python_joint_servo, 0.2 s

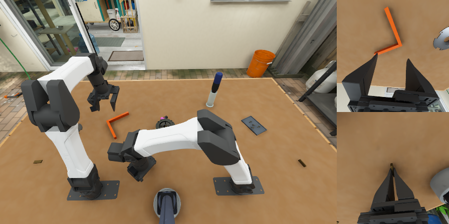R joints 81 32 88 61 90 -58, 155 67 776, -1 -1 -100, -65 -76 1, 6. L joints 1 20 78 77 91 -2, 397 298 889, 8 1 -100, 6 100 1, 75. Camera -82 -2 1403, 66 -2 -75, -3 -100 0
right.servo_j([1.415, 0.558, 1.528, 1.064, 1.566, -1.016])
right.gripper.move(0.006)
left.servo_j([0.016, 0.352, 1.368, 1.346, 1.582, -0.040])
left.gripper.move(0.075)

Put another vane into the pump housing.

right.servo_j([1.415, 0.560, 1.528, 1.065, 1.566, -1.014])
right.gripper.move(0.019)
